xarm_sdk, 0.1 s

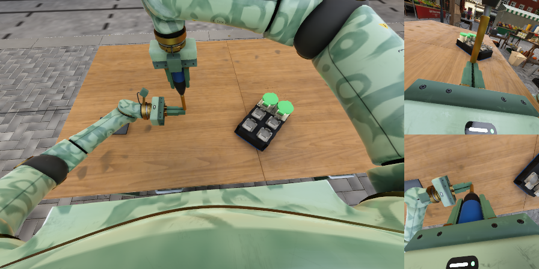R 487 34 253, 2 0 -100, 0 -100 0, 36. L 486 44 111, 0 -99 -11, -100 0 0, 3. Base. Camera 142 -6 561, 45 -4 -89, -9 -100 0
right.set_servo_cartesian([487.0, 33.9, 253.1, -180.0, -1.2, 0.1])
right.set_gripper_position(279)
left.set_servo_cartesian([486.2, 44.2, 110.8, 179.5, -83.4, -89.7])
left.set_gripper_position(23)
base.move(0.0, 0.0, 0.0)

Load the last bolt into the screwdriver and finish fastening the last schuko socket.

right.set_servo_cartesian([486.8, 33.3, 250.1, -180.1, -1.2, 0.0])
right.set_gripper_position(202)
left.set_servo_cartesian([486.1, 44.3, 112.9, 180.1, -84.0, -90.2])
left.set_gripper_position(1)
base.move(0.0, 0.1, 0.0)
